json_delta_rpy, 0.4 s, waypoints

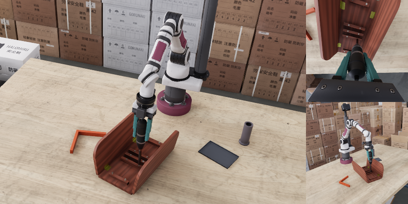R 478 -41 189, 13 -2 -99, 14 99 0, 37. Camera 1606 226 1195, -79 -16 -59, -25 97 7

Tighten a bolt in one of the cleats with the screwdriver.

{"arm": {"position": {"x": 0.0, "y": -0.7, "z": -1.4}, "rotation": {"roll": 0.4, "pitch": -0.1, "yaw": 0.2}, "grip": 0.34}}
